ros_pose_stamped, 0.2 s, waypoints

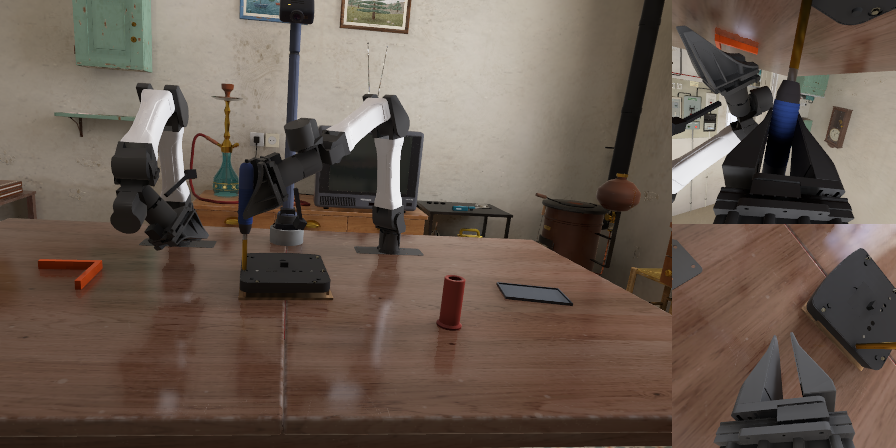R 270 -201 85, -32 58 -75, 52 77 37, 18. L 377 -91 166, 39 -84 -39, 91 41 2, 30. Camera 1360 -9 386, -97 11 -23, 10 99 7
right_pose: {position: {x: 0.2698, y: -0.2013, z: 0.0854}, orientation: {x: -0.215, y: -0.911, z: -0.261, w: 0.236}}
right_gripper: {position: 0.0182}
left_pose: {position: {x: 0.3773, y: -0.0912, z: 0.1660}, orientation: {x: 0.455, y: 0.698, z: -0.293, w: 0.469}}
left_gripper: {position: 0.0299}

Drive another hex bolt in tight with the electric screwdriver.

right_pose: {position: {x: 0.2699, y: -0.2014, z: 0.0852}, orientation: {x: -0.215, y: -0.911, z: -0.260, w: 0.236}}
left_pose: {position: {x: 0.3771, y: -0.0916, z: 0.1660}, orientation: {x: 0.511, y: 0.662, z: -0.326, w: 0.441}}
left_gripper: {position: 0.0199}
